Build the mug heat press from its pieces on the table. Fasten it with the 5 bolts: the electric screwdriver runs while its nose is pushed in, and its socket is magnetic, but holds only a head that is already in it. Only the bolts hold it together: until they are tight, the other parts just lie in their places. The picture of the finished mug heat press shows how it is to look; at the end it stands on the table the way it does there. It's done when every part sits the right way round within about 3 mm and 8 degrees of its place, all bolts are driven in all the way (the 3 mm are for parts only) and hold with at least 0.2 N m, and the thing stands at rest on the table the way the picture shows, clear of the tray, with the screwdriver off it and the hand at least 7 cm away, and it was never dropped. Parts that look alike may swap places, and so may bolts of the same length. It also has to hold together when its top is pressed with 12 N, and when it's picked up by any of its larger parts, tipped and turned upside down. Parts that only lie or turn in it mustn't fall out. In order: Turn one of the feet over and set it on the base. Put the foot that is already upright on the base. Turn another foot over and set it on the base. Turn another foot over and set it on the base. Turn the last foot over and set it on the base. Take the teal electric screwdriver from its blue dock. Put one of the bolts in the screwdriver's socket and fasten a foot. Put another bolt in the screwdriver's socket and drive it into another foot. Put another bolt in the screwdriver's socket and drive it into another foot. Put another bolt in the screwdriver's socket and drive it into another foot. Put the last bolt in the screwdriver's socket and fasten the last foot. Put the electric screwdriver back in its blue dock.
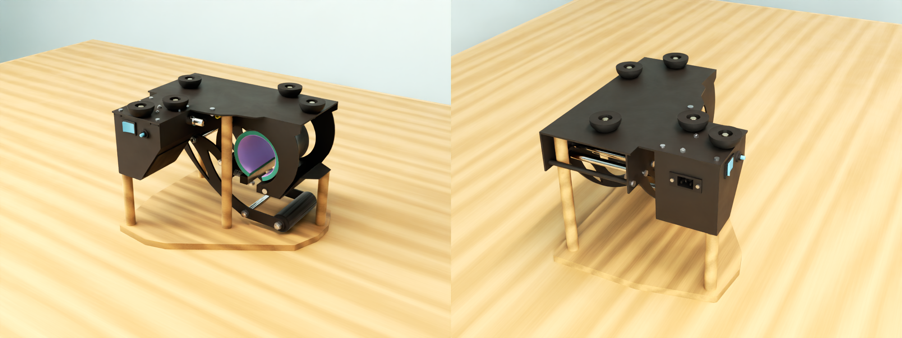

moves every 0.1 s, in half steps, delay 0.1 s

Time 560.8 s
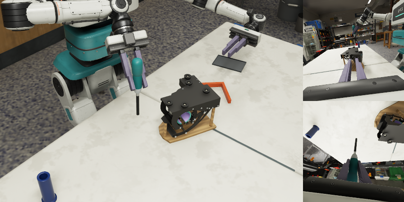C539 R493667474527570433593498536029e408613492 L581692571437516424423499564016e563672664

R413510438500520502500
R415508440500520502500
R419506440500520500500
R419506440500520500500
R417508438500520500500e442516509
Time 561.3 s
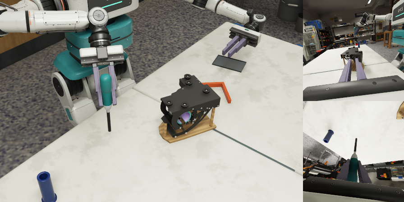C539 R469670457514570430598499518029e389618491 L581692571437516424423499564016e563672664

R417506436498520500500
R417506436498520500500
R415508436500520500500 L500502500
R415508436500520500500
R415508438500520500500
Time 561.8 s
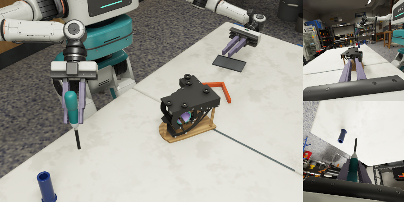C539 R446672439501570428600498499029e373624494 L581692571437516424423499564016e563672663

R415512442500520500500
R417512444500520500500
R426514449500518502500
R450520462498512502500
R475522479498506500500
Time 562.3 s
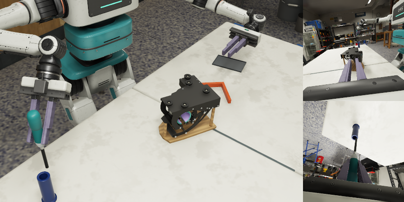C539 R424676423488570430598499482029e363630498 L581692571437516424423499564016e563672663

R492514492
R498502498
hold
hold
hold
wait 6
